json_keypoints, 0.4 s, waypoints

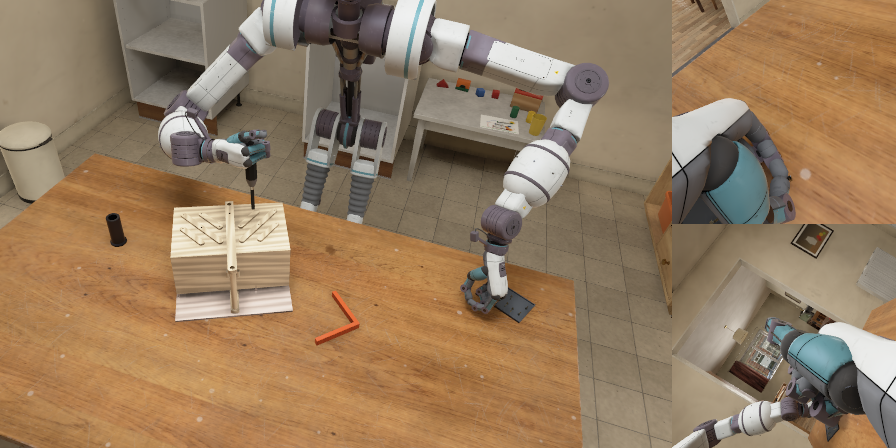R 487 -54 397, -64 76 11, 76 64 8, 0, tips 85 117 98, 32 52 84, 7 45 70. L 496 542 23, 7 -45 -89, -58 -75 33, 0, tips 24 -50 132, 28 -66 135, 9 -56 78. Base. Camera 1587 381 1150, -74 -17 -65, -29 95 8
{"right": {"points": [564.2, -144.7, 383.6, 479.3, -60.3, 396.5, 494.6, -47.5, 398.1], "thumb": [85.0, 116.8, 98.4], "index": [31.9, 51.8, 83.9], "middle": [7.0, 44.6, 70.4]}, "left": {"points": [487.5, 596.0, 130.3, 490.5, 535.0, 26.5, 502.0, 549.9, 20.0], "thumb": [24.2, -49.9, 132.4], "index": [27.8, -65.9, 134.6], "middle": [9.0, -55.5, 78.4]}, "base": [0.0, 0.0, 0.000]}

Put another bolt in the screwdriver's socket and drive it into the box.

{"right": {"points": [590.6, -43.6, 402.5, 497.2, 31.6, 413.7, 511.1, 46.0, 415.3], "thumb": [83.9, 117.2, 99.0], "index": [32.2, 52.8, 79.8], "middle": [7.0, 49.0, 67.9]}, "left": {"points": [525.7, 548.9, 135.8, 529.1, 460.6, 54.1, 542.3, 472.2, 44.5], "thumb": [24.1, -52.1, 130.8], "index": [27.9, -63.6, 133.3], "middle": [8.9, -55.3, 79.0]}, "base": [0.0, -0.1, 0.000]}
